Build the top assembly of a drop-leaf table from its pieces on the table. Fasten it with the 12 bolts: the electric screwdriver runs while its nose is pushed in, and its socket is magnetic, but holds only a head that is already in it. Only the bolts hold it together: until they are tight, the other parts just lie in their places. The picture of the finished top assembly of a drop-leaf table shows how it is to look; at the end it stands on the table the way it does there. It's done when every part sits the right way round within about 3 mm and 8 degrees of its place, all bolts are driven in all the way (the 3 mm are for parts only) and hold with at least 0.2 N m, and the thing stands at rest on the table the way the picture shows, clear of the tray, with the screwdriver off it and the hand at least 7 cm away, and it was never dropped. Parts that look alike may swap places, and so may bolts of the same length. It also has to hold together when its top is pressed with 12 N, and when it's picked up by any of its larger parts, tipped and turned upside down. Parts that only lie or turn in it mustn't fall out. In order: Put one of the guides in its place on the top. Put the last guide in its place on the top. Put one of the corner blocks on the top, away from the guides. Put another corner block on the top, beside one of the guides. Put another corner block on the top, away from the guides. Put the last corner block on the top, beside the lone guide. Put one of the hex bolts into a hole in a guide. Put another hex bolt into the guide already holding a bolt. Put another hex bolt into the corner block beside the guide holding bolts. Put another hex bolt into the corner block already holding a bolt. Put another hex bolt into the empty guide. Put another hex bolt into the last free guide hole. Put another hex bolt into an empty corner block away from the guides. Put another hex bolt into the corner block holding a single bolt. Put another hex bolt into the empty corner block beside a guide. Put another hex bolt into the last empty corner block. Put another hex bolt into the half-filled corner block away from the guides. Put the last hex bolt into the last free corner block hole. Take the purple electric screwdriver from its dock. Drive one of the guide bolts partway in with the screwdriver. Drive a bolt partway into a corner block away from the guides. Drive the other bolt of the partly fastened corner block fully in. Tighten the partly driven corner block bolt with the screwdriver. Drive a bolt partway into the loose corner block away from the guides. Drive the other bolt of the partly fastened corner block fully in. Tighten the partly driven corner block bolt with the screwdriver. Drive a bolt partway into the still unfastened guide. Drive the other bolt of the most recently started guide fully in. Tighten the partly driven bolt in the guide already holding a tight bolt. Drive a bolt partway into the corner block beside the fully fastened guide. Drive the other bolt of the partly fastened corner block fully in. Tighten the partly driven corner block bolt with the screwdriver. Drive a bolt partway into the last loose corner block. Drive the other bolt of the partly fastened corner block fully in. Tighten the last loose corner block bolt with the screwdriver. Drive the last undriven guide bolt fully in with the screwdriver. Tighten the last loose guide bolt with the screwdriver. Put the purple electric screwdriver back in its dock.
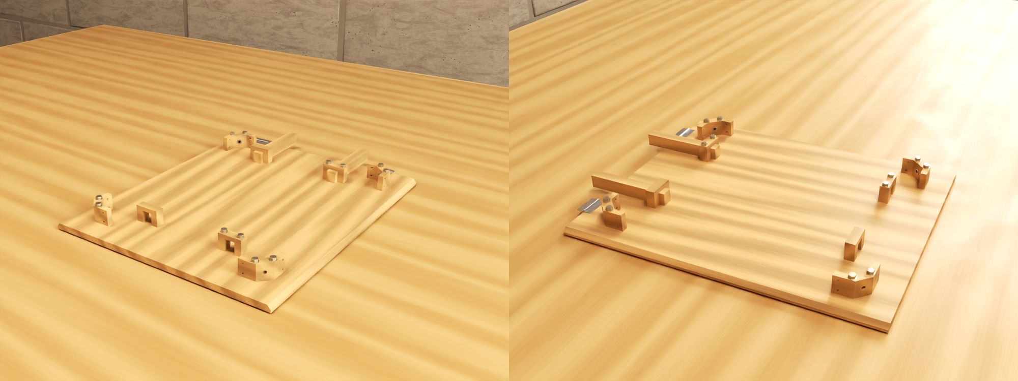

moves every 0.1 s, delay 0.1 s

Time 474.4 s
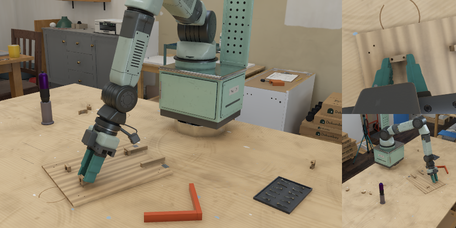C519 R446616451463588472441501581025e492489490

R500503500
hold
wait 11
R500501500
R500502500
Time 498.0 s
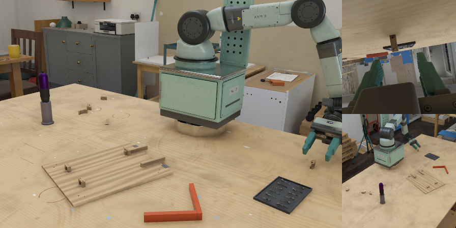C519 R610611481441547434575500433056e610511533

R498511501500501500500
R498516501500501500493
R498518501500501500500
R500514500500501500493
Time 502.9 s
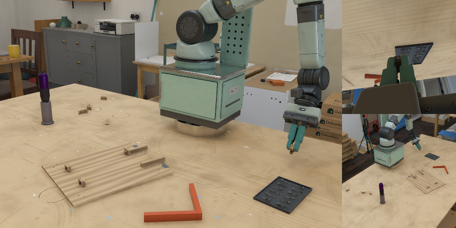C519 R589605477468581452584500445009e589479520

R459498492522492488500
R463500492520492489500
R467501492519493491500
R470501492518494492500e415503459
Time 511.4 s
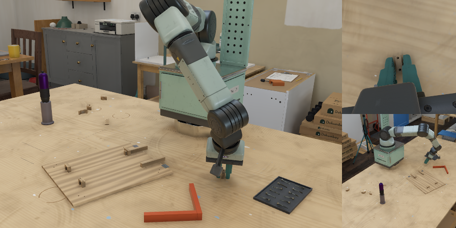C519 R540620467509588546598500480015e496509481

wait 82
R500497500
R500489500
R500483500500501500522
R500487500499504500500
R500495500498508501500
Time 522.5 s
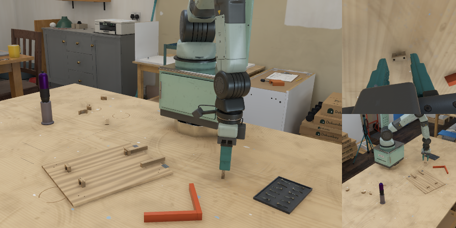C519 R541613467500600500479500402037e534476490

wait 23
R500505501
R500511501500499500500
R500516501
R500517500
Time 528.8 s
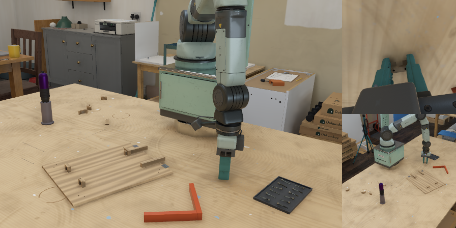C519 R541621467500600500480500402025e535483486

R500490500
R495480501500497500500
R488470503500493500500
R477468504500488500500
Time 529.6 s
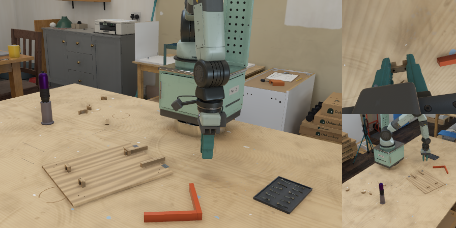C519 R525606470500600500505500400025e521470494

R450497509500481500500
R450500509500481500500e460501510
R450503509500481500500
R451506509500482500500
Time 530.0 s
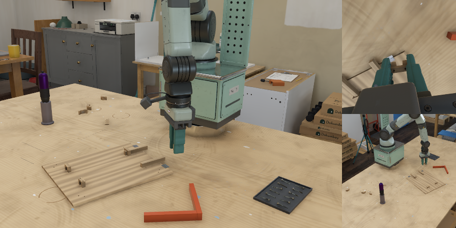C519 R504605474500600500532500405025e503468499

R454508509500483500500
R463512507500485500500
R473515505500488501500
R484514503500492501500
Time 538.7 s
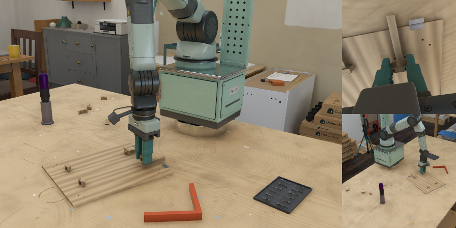C519 R483615478500600500558500419025e483478501

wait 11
R500501500
hold
hold
hold
R500501500
hold
hold
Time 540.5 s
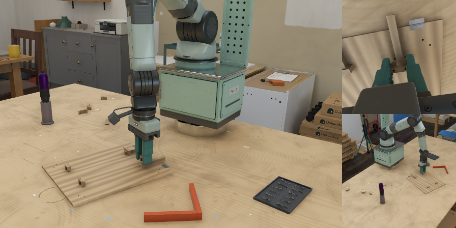C519 R483615478500600500558500419025e483478501

hold
R500501500
hold
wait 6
Re495501502
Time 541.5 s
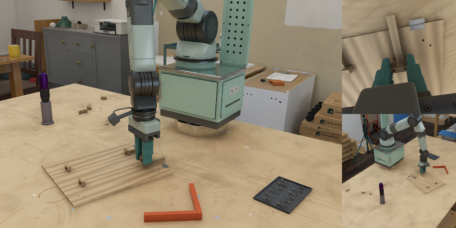C519 R483616478500600500558500419025e483479500

hold
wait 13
R500501500
hold
hold
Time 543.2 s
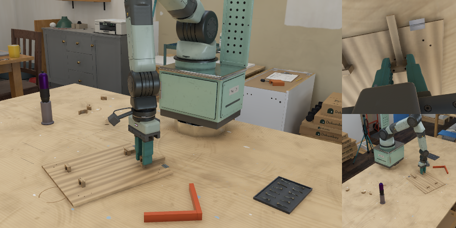C519 R483616478500600500558500419025e482479501

hold
R500501500
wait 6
Re497501501
hold
hold
hold
hold
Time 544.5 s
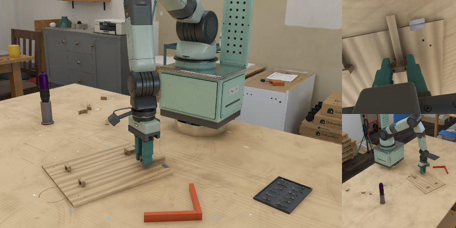C519 R483616478500600500558500419025e481479501

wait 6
R501501500
hold
R502501499
hold
hold
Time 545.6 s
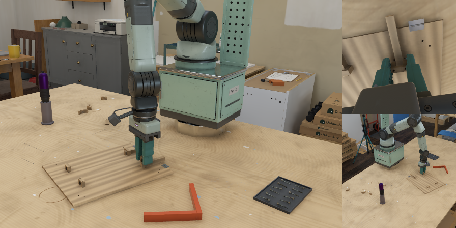C519 R484616478500600500558500419025e481479501

hold
R500501500
hold
hold
hold
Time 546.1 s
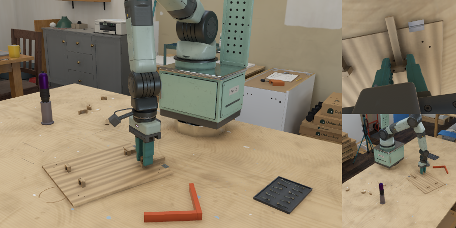C519 R484616478500600500558500419025e481480501

R500501500
hold
hold
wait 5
Re494501503
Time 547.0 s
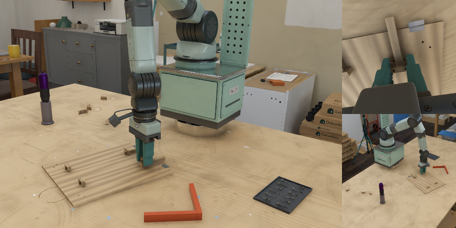C519 R484617478500600500558500419025e481480501

hold
hold
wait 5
R500501500
hold
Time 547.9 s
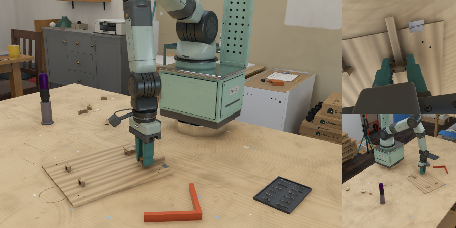C519 R484617478500600500558500419025e480480501

hold
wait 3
R500501500
hold
hold
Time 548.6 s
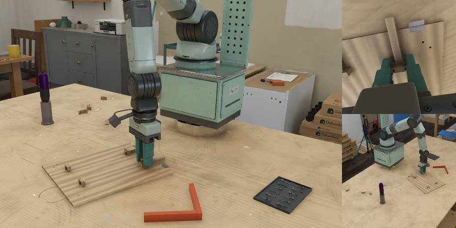C519 R484617478500600500558500419025e480480501

hold
hold
hold
R500501500
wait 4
R500501500
hold
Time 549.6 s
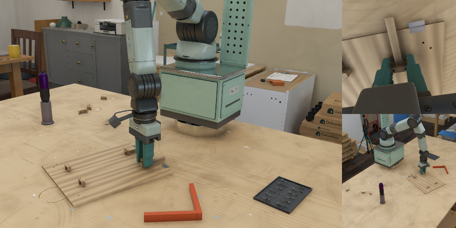C519 R484618478500600500558500419025e480481501

hold
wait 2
R500501500
hold
hold
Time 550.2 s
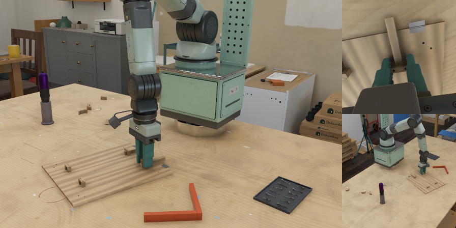C519 R484618478500600500558500419025e480481501

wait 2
R500501500
hold
R500501500
R500501500
hold
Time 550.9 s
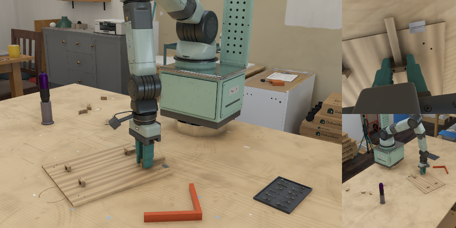C519 R484618478500600500558500419025e480481500

hold
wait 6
Re492502504
hold
hold
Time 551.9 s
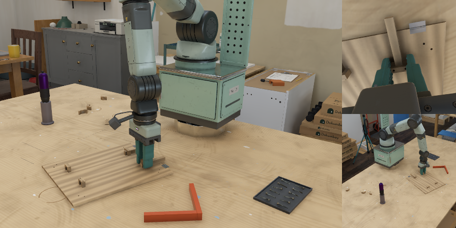C519 R484619478500600501558500419025e479482501

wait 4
R500501500
hold
hold
hold
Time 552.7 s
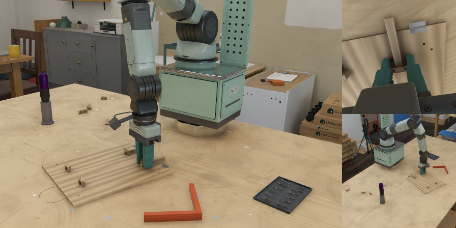C519 R484619478500600500558500419025e478482501

hold
R500501500
hold
hold
hold
hold
R500501500
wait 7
Re498501501
hold
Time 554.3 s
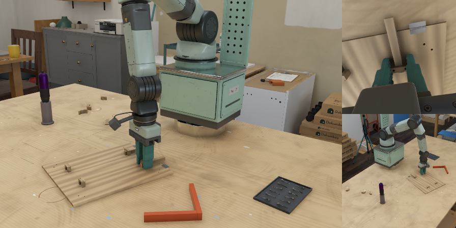C519 R484619478500600500558500419025e479482501

hold
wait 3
R500501500500500500515
R500500500500500500506
R500499500
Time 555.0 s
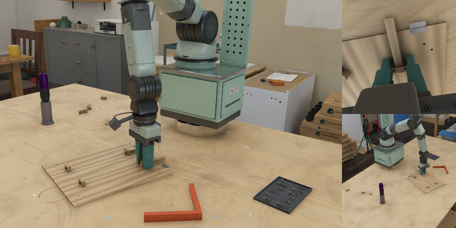C519 R484619478500600500558500419025e478482501

hold
hold
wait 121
R500499500
R500492500
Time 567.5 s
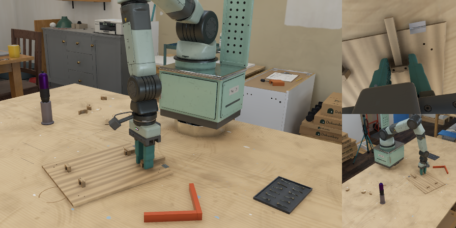C519 R484619478500600500558500419031e478482501

R499483500500500500540
R495475507500501500540
R491472515500503500540
R484476528500508500540
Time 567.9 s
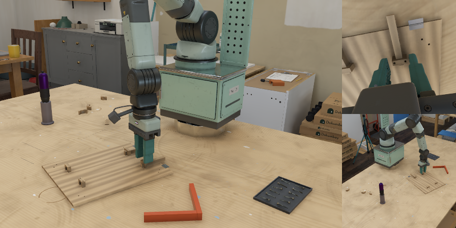C519 R483613478500600500558500418039e476478506

R478481537500512500534
R474487543500515500500
R473490544500516500500
R472493545501517500500
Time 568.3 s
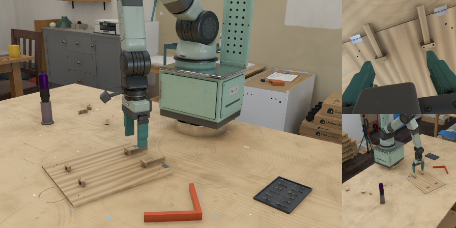C519 R475604492500600500545500411088e474468518

R472495545501517500500
R472496545500517500500
R471497546500517500500
R472498545500517500500
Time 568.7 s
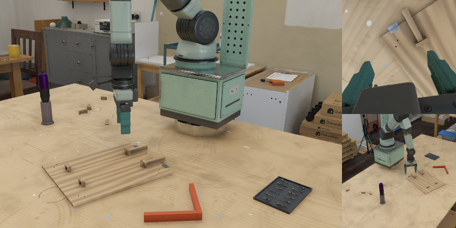C519 R464602511500600500522500402088e469464530

R473498546500517500500
R473499545500517500500
R472500545500517500500
R471501546501517500500
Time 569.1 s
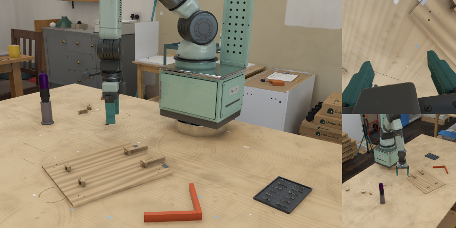C519 R453601530500600500498500400088e463463546

R472500545501517500500
R472501546500517500500
R472501546500517500500
R471502546500517500500
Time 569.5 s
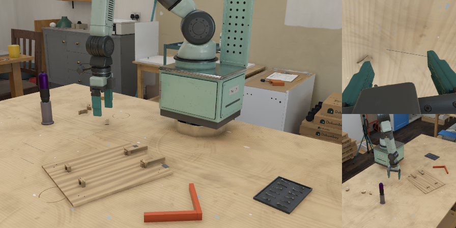C519 R441601549500600500473500404088e458465566

R471502546500517500500
R471503546500518501500
R472504545500517501500
R473505545500517500500
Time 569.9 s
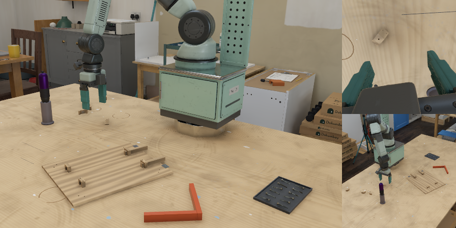C519 R429602568500600500450500413088e457469584

R472507545500517500500
R472510543501517500500
R474513541501517500500
R480516533500514500500
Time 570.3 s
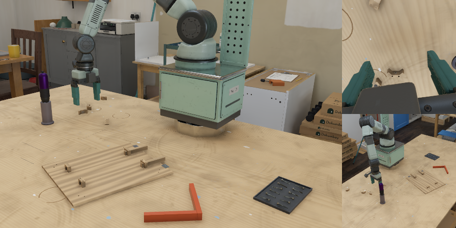C519 R418605586500600500431500428088e456475598

R486517523500510501500
R492515513500506501500
R496510506
R499505501501501500500
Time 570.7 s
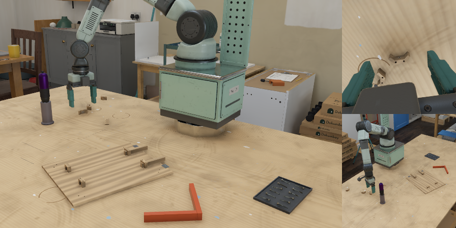C519 R412612597500600500420500440088e454484604

R500502500501501500500
hold
hold
hold
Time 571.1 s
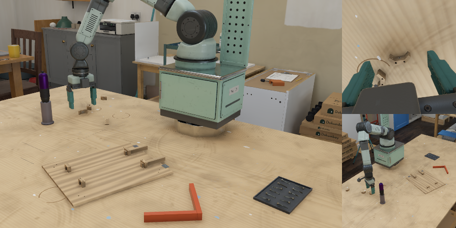C519 R412613597500600501419500441088e453484603

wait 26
R500500500500500500493
R500503500
R500508499500501500500
R500514499499502500493
R500518499
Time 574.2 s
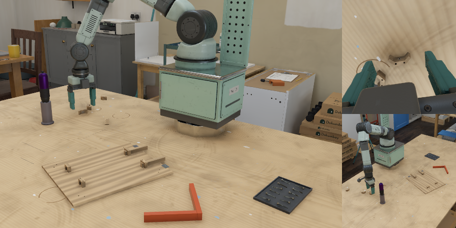C519 R412615597500600500419500441081e452485603

R501516500500501500493
R500510500
R500505500500500500493
R500502500
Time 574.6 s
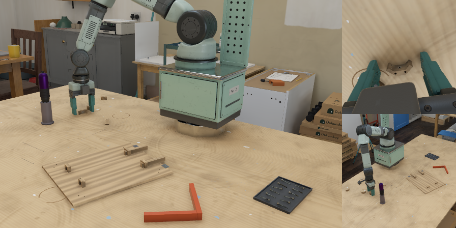C519 R412621597500600500418500442066e450490603

R500500500500500500493
hold
R500500500500500500493
R500500500
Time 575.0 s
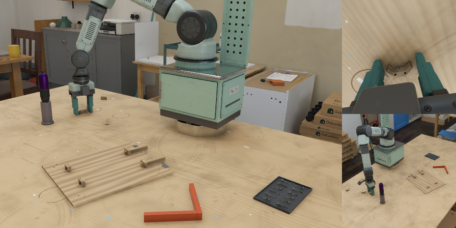C519 R412621597500600500418500442052e450490603

R500500500500500500493
hold
R500500500500500500493
hold
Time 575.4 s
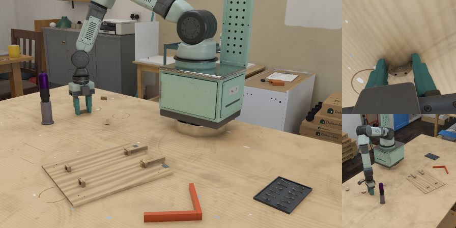C519 R412621597500600500418500442040e450490603

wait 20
R500497500
R500491500
R502481496500501500500
R507471489500502500500
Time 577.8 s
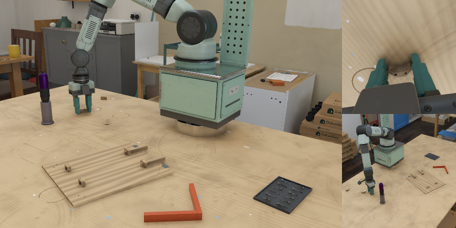C519 R412620597500600500418500442040e450489603

R514469478500505500500
R520472467500508500500
R525480461500510499500
R526486457500511499500
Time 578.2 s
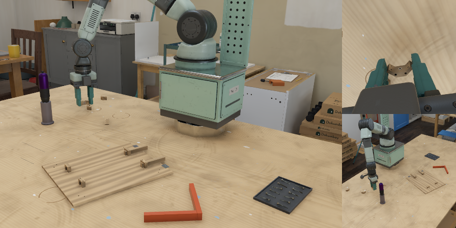C519 R417608589500600500415500448040e455477597

R527491456500511500500
R526493455500511500500
R527495455500511500500
R527497455500511499500
